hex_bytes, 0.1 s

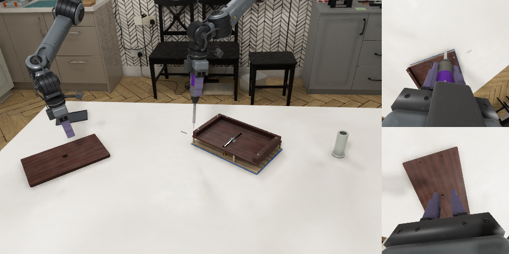R -502 689 1068, 14 99 -4, 46 -11 -88, 28. L -7 545 1094, -9 99 -8, -31 4 95, 35. Base. Camera 812, -3 54 84, 100 5 0

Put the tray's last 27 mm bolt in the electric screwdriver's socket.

75C7D083185E7A57A9A7677C7B97FD7EB78D7D3BBC800800800
